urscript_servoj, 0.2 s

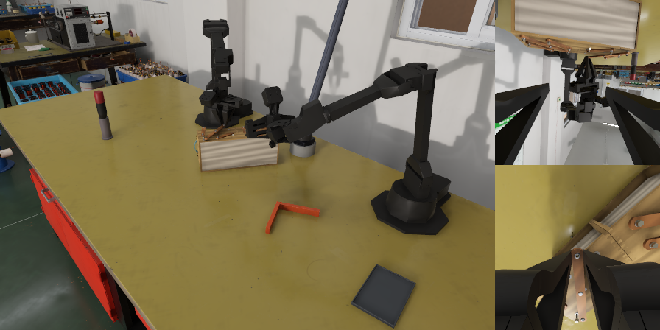R joints 56 3 103 0 73 36, 266 -164 142, 2 3 -100, -33 94 2, 12. L joints 38 10 106 83 65 -112, 298 49 219, -30 -91 -29, 95 -31 0, 66. Camera 1002 781 664, -58 -64 -50, -74 67 1
servoj([0.9783, 0.0456, 1.7941, -0.0002, 1.2689, 0.6363]) # right
rq_move(208) # right
servoj([0.6678, 0.1812, 1.8551, 1.4520, 1.1332, -1.9558]) # left
rq_move(0) # left

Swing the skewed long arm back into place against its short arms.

servoj([0.9963, 0.0658, 1.7633, -0.0013, 1.2805, 0.7297]) # right
rq_move(248) # right
